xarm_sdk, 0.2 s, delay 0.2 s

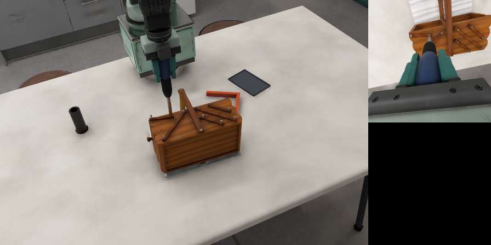R 467 -122 323, 2 -1 -100, 9 100 0, 35. Camera 1240 -337 920, -67 22 -70, 39 92 -8
arm.set_servo_cartesian([467.0, -121.9, 323.0, -179.7, 1.4, 174.6])
arm.set_gripper_position(313)

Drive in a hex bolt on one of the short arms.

arm.set_servo_cartesian([467.5, -116.8, 328.2, -178.6, 0.7, 174.8])
arm.set_gripper_position(4)
